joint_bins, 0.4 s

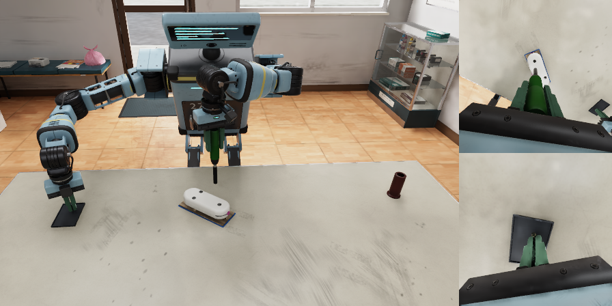R joints 97 66 -73 81 -99 83 168, 527 -502 24, 0 0 -100, -43 90 0, 3. L joints 136 4 -86 64 102 -101 81, 565 1 281, 0 1 -100, 34 -94 0, 30. Torso joints 359. Camera 1402 -4 785, -84 5 -54, 6 100 0

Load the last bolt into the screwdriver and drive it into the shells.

126 134 137 144 145 122 81 1 130 117 135 151 133 129 164 1 128
